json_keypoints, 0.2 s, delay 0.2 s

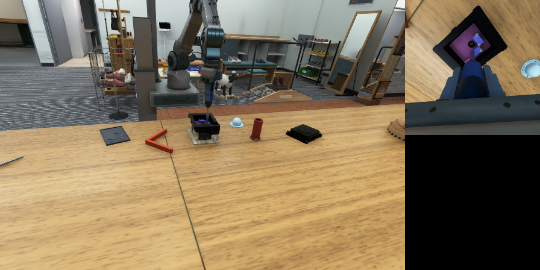R 80 -541 189, -1 0 -100, 62 78 0, 33. Base. Camera -208 -1335 458, 28 84 -47, 95 -29 6
{"arm": {"points": [80.7, -540.9, 308.7, 63.1, -561.5, 188.8, 96.2, -519.8, 188.6]}, "base": [0.0, 0.0, 0.000]}

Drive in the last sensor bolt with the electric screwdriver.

{"arm": {"points": [79.9, -540.9, 303.1, 65.9, -557.6, 183.1, 92.8, -523.7, 183.1]}, "base": [0.1, 0.0, 0.000]}
